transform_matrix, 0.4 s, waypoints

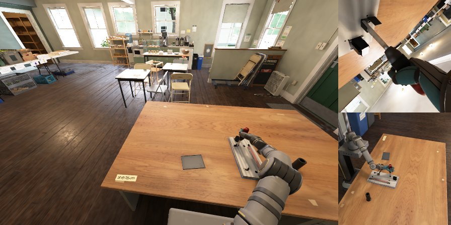R 675 -290 150, 94 -33 -7, 33 94 -9, 0, tips 31 55 85, 17 30 60, 5 29 59. Base. Camera 25 170 732, 80 11 -59, 13 -99 0
matrix: -0.100 0.327 0.940 0.675 -0.064 0.940 -0.334 -0.290 -0.993 -0.094 -0.073 0.150; gripper: 0.000; thumb: 0.031 0.055 0.085; index: 0.017 0.030 0.060; middle: 0.005 0.029 0.059
base: 0.000 0.000 0.000

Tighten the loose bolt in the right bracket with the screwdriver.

matrix: -0.094 0.328 0.940 0.675 -0.071 0.940 -0.335 -0.290 -0.993 -0.098 -0.065 0.158; thumb: 0.028 0.061 0.082; index: 0.018 0.037 0.045; middle: 0.004 0.039 0.046
